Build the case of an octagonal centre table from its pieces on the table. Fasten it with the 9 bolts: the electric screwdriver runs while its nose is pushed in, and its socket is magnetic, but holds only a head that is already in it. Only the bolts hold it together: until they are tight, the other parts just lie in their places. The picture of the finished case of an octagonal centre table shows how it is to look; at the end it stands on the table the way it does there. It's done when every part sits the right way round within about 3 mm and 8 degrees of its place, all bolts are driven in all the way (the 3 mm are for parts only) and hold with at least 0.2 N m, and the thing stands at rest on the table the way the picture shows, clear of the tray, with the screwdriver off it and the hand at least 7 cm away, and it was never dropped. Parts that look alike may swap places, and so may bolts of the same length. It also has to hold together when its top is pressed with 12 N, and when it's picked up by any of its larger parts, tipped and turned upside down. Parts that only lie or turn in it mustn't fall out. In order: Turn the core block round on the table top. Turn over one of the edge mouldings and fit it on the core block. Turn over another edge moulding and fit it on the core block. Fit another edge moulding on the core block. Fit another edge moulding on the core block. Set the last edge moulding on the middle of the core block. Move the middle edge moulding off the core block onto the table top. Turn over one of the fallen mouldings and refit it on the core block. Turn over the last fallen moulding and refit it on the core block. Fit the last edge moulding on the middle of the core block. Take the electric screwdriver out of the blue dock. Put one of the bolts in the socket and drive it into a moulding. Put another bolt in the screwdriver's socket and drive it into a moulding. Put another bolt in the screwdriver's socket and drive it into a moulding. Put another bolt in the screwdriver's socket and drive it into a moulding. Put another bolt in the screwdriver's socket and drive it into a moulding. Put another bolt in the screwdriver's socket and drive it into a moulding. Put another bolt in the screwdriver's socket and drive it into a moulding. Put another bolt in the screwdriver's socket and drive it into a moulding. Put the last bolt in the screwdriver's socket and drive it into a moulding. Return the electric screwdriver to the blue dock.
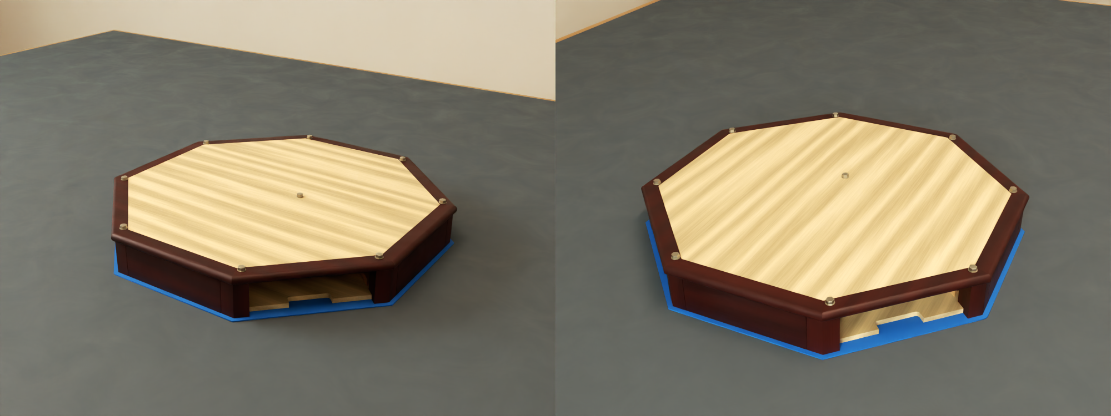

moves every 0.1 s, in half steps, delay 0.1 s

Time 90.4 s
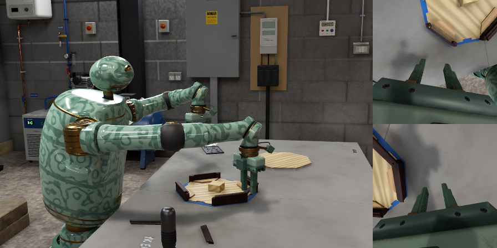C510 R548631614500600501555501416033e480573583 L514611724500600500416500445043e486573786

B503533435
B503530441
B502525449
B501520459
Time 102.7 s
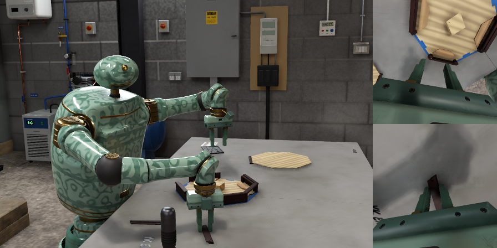C510 R511651586499600500599501514021e443592563 L530611707500600500405500470043e517573777

hold
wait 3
R499494502
R499484502
R499468502
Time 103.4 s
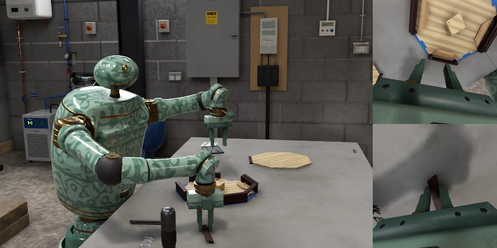C510 R511650586499600500599501514021e443591563 L530612707500600500405500470043e517573777

R498452499
R498444499
R500444500
R500452500
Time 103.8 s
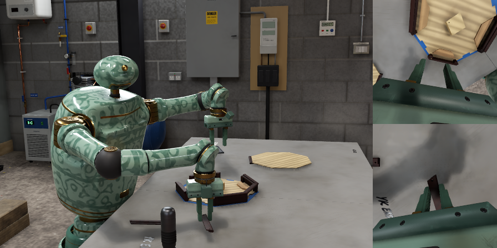C510 R512639586499600500599501514021e443585562 L530611707500600500405500470043e517573777

R498466499
R498478499
hold
hold
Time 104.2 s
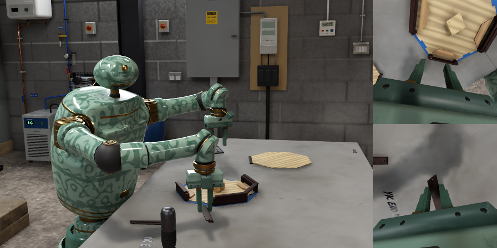C510 R511634586499600500599501514021e443582562 L530612707500600500405500470043e517573777

hold
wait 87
R499494506504502497496
R498488512511506497500
R495478527524514497500 L496496495496502503496
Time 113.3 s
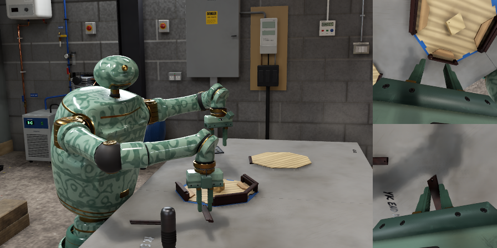C510 R511633586500600502599499512021e443582561 L530612707500600500405500470043e517573777

R491464545539524496500 L492494486493504510500
R490450561551530494500 L482488470483508518500
R488438569560536494500 L469480452473512529500
R488430573564538499500 L461472438463514539500
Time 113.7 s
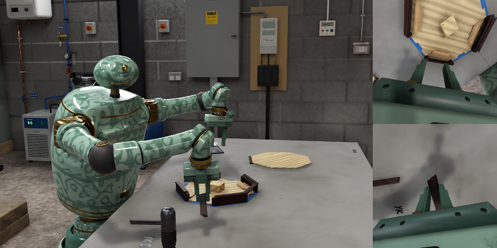C510 R510624597507594532600495492021e436582557 L528610702489599490404487475039e518574775

R488428573565538501500 L456468426453516545500
R488428573568536505500 L454464418445514547503
R487428570568536509500 L451460414441510545500
R488426569566534513500 L451456414439502542497
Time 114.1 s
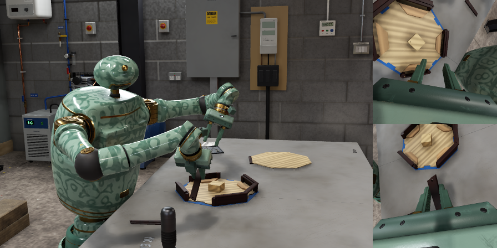C510 R507609613520570569593508464021e428587553 L518602686456581460413451497042e520580772

R489422567568532514500 L454452413437496541500
R489422567568530517500e468526492 L459452412436488538500
R487426566568530521500 L465452410438480535500
R486430563565526522500 L469456415443474530500e489574487
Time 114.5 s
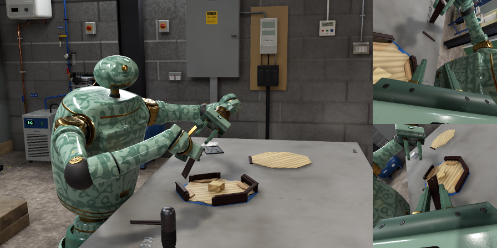C510 R505593627533534588579541455021e421592551 L509592666441539429429432521038e519592771

R488434552559522521500e485542506 L469460419450472525500e487586474
R491448541548516517500 L471468432462476520500
R495464527535512512500 L475476445476484514500
R496478516519506506500 L478486456486490508500
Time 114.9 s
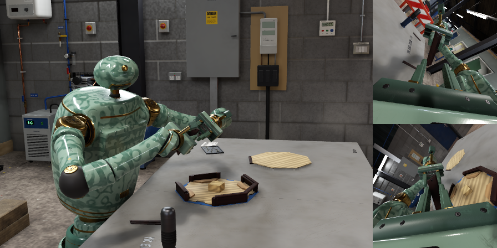C510 R503581637544505590565568465021e419598552 L503585650452504413437429532038e518606765

R496492507508502502500 L477496463
L479500468
L481498472
L486498479
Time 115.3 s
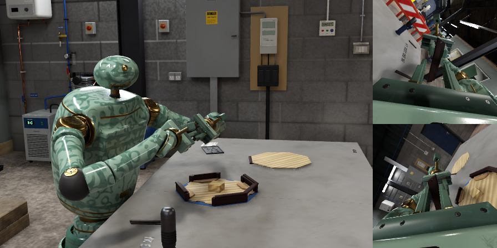C510 R503579639546500589563571468021e419599552 L499584642454499411437429533038e520607758

R499498502 L489500487
L492500493
L496498498
hold
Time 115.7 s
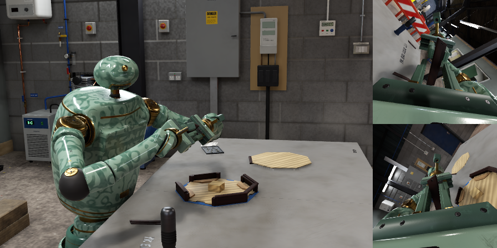C510 R503579639546500589563571468021e419599552 L497584639454500411437429533038e521607756

hold
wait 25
L498500499500500500496
hold
L499498502500500500496
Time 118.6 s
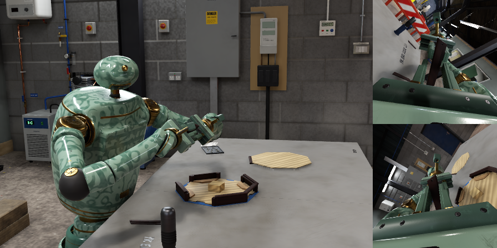C510 R503579639546500589563571468021e419599552 L497584639454500411437429533029e521607756

L499498502
L499498502500500500496
hold
L500500500500500500496
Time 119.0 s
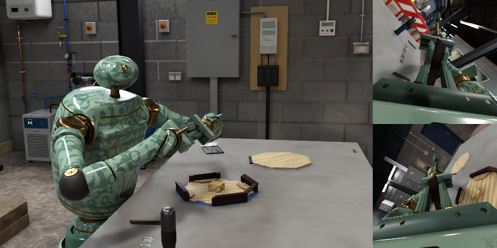C510 R503579639546500589563571468021e419599552 L497584639454500411437429532025e521607756

hold
L498500499500500500496
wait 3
L499500502501500498496
hold
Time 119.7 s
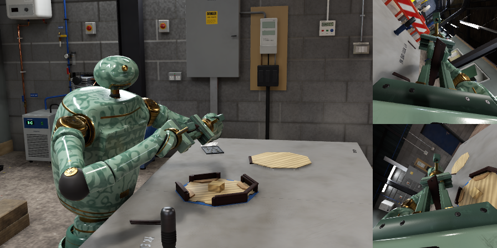C510 R503579639546501589563571467021e419599552 L497584639454499411438429533020e521607756

hold
hold
L500500500500500500500
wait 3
R497498501500500500523
hold
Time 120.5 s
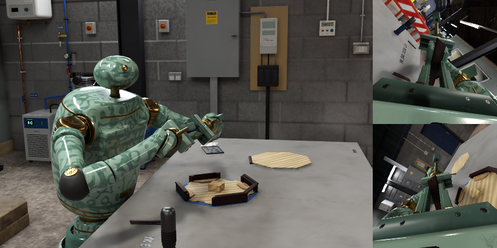C510 R503579639546501589563571467022e419599552 L497584639454500411437429533020e521607756

hold
hold
hold
R497500494
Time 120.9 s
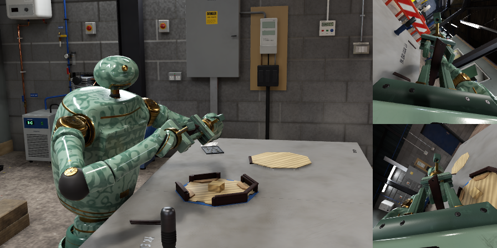C510 R502579639546501589563571467044e419599552 L498584639454500411437429533020e521607756

R492500486
R484500471e477510497
R475502457496498503500e465520497
R467512443488494505500 L497502501500502496500
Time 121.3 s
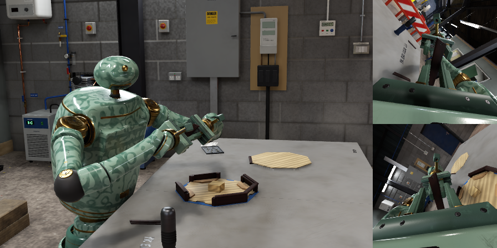C510 R499579632545502589562571467044e413601552 L498584639454500411437429533020e521607756

R459522437476490510500e458484489 L497508501500506487500
R455534432463484514500 L499520502499514472500
R452542429451482519500 L501530503499522461500
R450546429444482524500 L502540505498526449500
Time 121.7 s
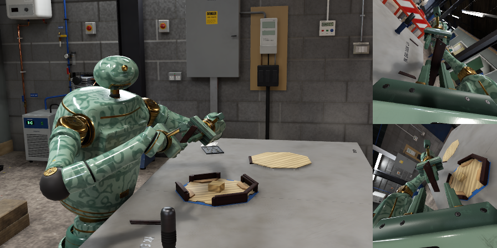C510 R490586618535529589560567455044e405594548 L498588639446509416428442540020e522608753

R449548431440486527500 L501544507498530440500
R450548429439492528500 L503546506499534438500
R450546425437496527500 L506548506499536438500
R448546424437500527500 L505548507498538440500
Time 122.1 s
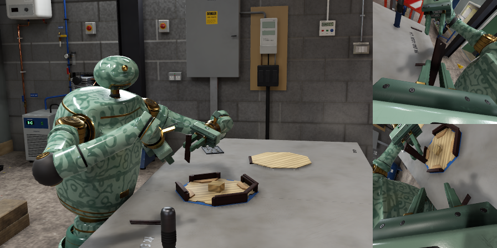C510 R479597602519570569552552432044e403583547 L498598641437535431423478560020e525605746

R448546424437504527500 L505546507498540440500
R448542424438510526500e482458499 L505546507500540441500
R446538423438512521500 L508544507499542443500
R451532430444512520500 L507542508501544444500
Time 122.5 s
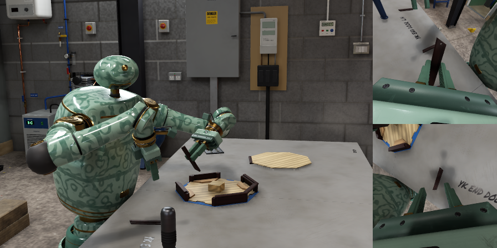C510 R468606586507595530539525411044e398575546 L500609642440562450443510581020e527600737

R461530438450512516500 L509544509503546445500
R472522451462510511500 L515544510504546447500
R480512469476508507500 L515540510505546448500
R490504485486504504500 L513538509509548450500
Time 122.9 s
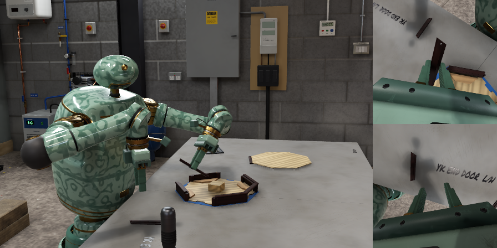C510 R461611575500600502531502405044e396573546 L503618644455585471482524595020e529595728

R496502495 L515538510511550451500
L515538510512548452500
L515538510514550453500
L512538507513544459500
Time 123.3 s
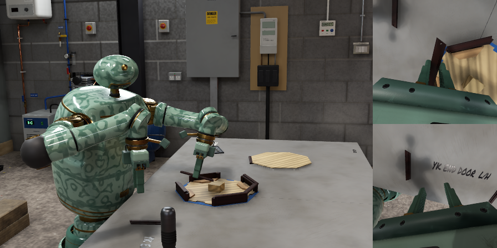C510 R461611574499600500531500405044e396573546 L506627646482598492526513596020e529591719

L511540506512536465500
L507542504508524477500
L502542501502514488500
L500534500501506494500
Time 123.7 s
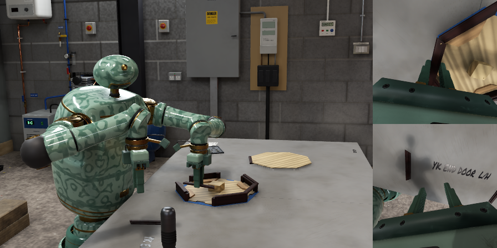C510 R461611574499600500531500405044e397573546 L508638647500600500547500588020e527594715

L499524502
L499512502
hold
hold
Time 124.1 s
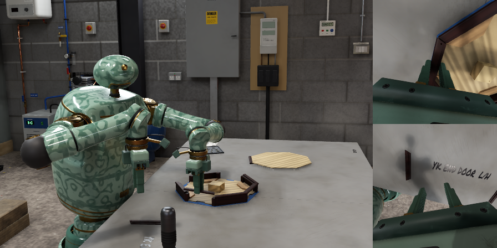C510 R461611574499600500531500405044e396573546 L508640647501600500547499588020e527596715

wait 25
L498500499
L498504499
L498506499
L498508499
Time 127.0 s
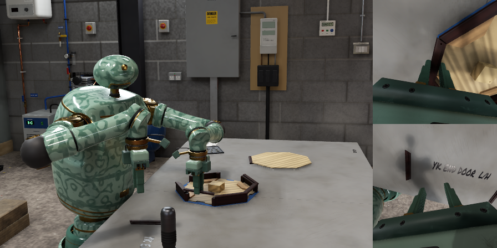C510 R461611574499600500531500405044e396573546 L508641646501600500547499588020e526597715

L499508502
L499508502
L501506503
L501504503
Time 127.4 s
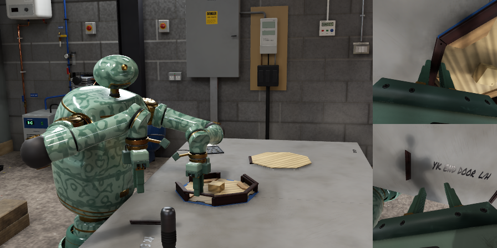C510 R461611574499600500531500405044e396573546 L508643647501600500547499588020e526598715

L503502504
L503500504
L501502503
hold
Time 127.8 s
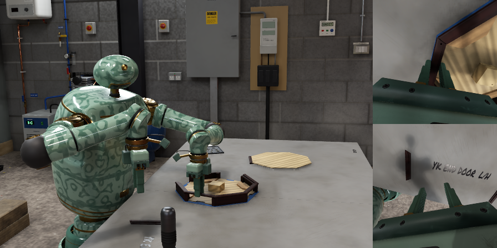C510 R461611574499600500531500405044e396573546 L508644647501600500547500588020e526599716

L499502502
hold
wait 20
L500502500500500500514
L500502500500500500513
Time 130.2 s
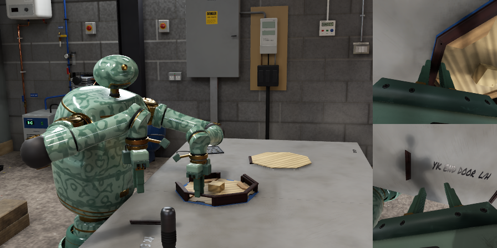C510 R461611574499600500531500405044e396573546 L508644647501600500547499588031e526599716

L500500500
hold
L499494502
L499490502
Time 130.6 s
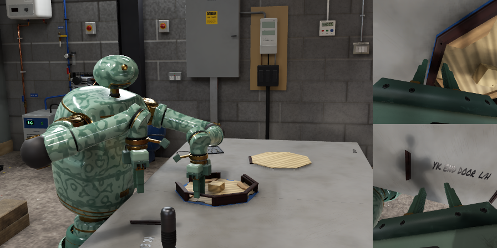C510 R461611574499600500531500405044e396573546 L508644647501600500547499588033e526599716

L499480502
L499464502
L497454501
L498452499e508470493
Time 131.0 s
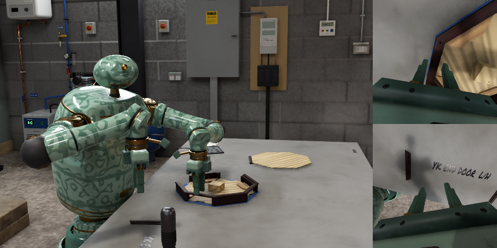C510 R461611574499600500531500405044e396573546 L508637647501600500547499588033e528593716

L498460499
L500472500
L500484500
L499494502
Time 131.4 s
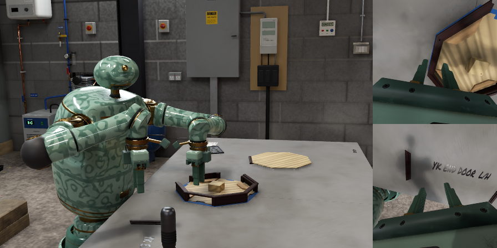C510 R461611574499600500531500405044e397573546 L508631647501600500547499588033e529589715

L499498502
hold
hold
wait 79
R498498499500500500507
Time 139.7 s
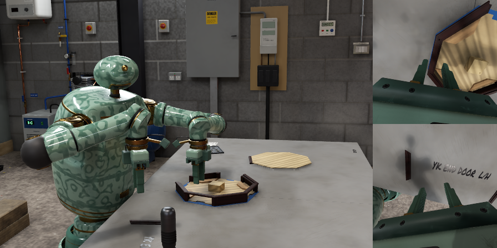C510 R461611574499600500531500405044e397573546 L508630647501600500547499588033e529589715

R497500494
R493504483500502500500
R491508466500506500500
R486512449500510500500
